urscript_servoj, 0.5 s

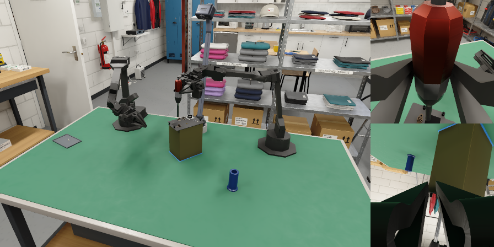R joints 17 -1 121 72 62 53, 361 -197 945, 1 88 -47, -96 -11 -24, 8. L joints 79 13 73 -67 57 -104, 316 -32 1125, 86 -41 -30, -42 -91 4, 33. Camera 1341 318 1507, -85 -26 -45, -29 96 0
servoj([0.3023, -0.0229, 2.1137, 1.2600, 1.0804, 0.9322]) # right
rq_move(224) # right
servoj([1.3814, 0.2300, 1.2762, -1.1609, 0.9931, -1.8211]) # left
rq_move(129) # left

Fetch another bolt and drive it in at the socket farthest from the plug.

servoj([0.1035, 0.0199, 2.0752, 1.0000, 1.0682, 0.7275]) # right
servoj([1.3793, 0.2163, 1.3579, -1.2128, 0.9815, -1.7619]) # left
rq_move(168) # left
